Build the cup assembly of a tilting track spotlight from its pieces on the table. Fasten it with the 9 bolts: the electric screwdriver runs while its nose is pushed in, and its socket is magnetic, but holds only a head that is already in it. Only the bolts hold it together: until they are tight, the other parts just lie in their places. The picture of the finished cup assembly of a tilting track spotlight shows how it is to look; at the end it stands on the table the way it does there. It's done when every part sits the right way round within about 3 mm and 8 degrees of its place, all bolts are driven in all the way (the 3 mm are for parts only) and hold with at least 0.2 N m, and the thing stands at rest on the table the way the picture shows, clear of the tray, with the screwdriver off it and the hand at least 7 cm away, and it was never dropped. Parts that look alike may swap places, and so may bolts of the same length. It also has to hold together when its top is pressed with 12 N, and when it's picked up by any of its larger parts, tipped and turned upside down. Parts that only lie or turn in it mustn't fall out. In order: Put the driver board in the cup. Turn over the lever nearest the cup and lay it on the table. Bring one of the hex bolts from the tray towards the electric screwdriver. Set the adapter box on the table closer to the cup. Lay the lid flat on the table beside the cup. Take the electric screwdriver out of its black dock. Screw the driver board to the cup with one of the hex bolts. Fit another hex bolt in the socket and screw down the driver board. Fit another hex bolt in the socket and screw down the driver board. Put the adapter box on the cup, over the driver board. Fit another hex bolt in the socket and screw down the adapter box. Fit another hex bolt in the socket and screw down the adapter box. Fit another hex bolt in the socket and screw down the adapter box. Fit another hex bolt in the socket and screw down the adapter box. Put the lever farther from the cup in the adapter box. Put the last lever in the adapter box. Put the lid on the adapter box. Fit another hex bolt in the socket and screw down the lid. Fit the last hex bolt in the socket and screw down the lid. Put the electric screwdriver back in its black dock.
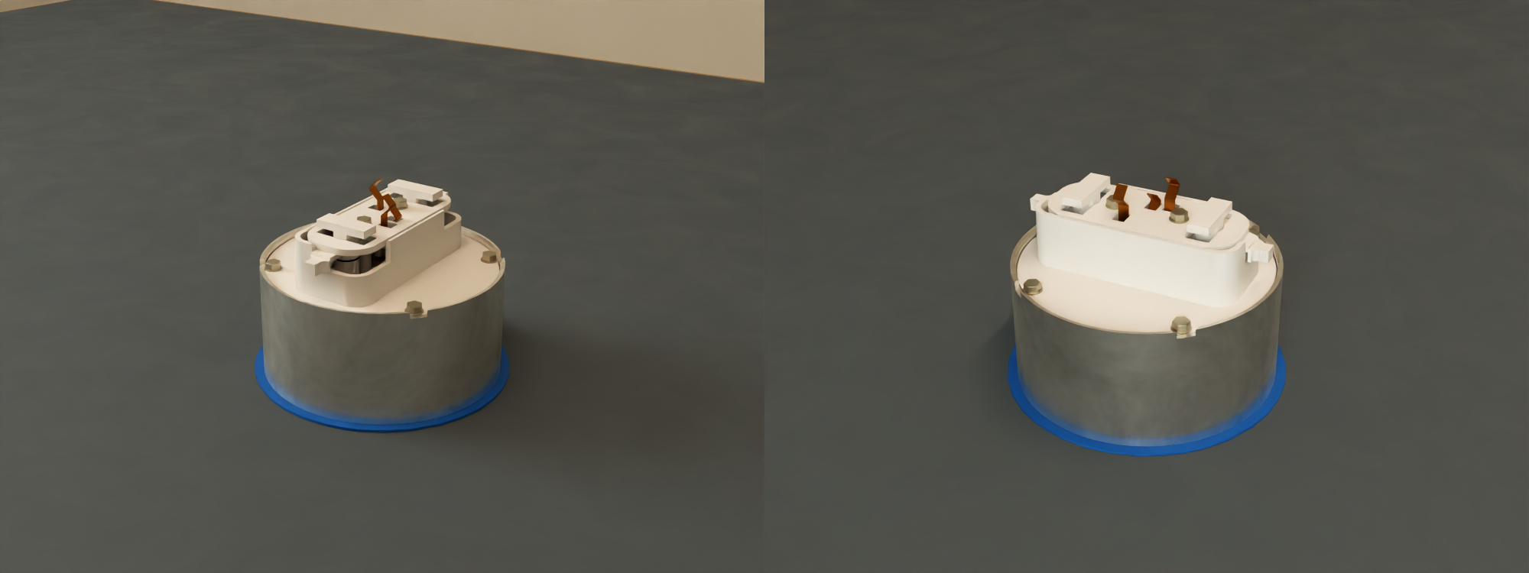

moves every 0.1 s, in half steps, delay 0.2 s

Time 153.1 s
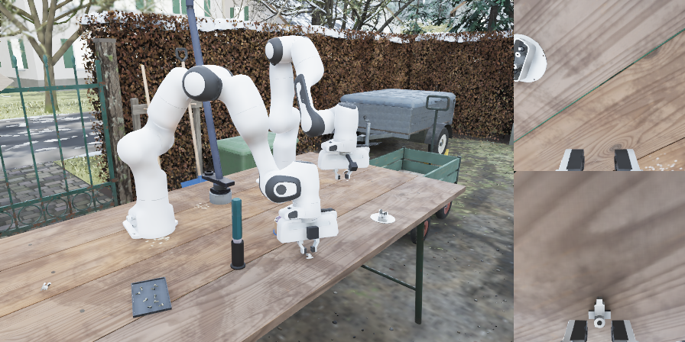C517 R545652515506598479596500526020e466520546 L588617600500600500401500484025e538492675

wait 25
R500502500
R500506498
R502508496
R502508496
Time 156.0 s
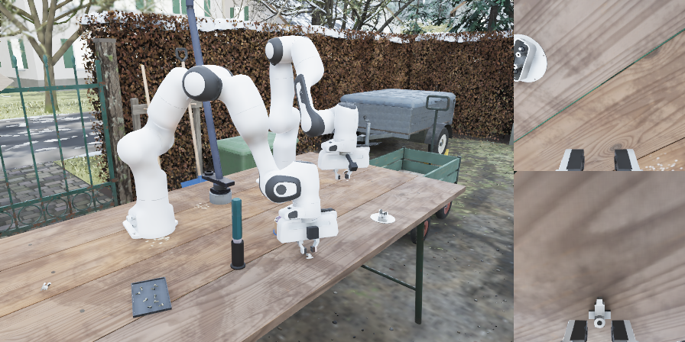C517 R545652515506598479596500526020e467520546 L588617599500600500401500484025e538492675

R502508498
R500506498
hold
hold
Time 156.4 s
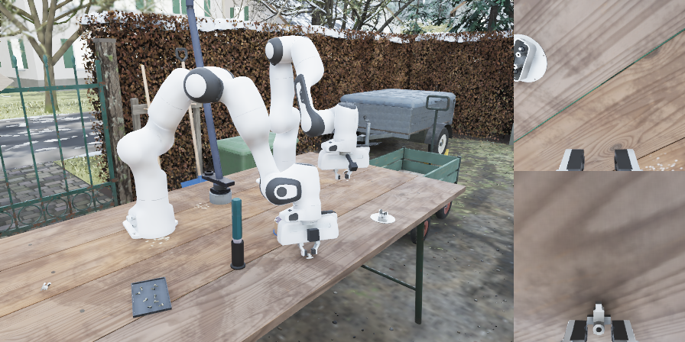C517 R545654515506598479596500526020e468521545 L588617599500600500401500484025e538492675

R500500500498500500480
hold
hold
hold
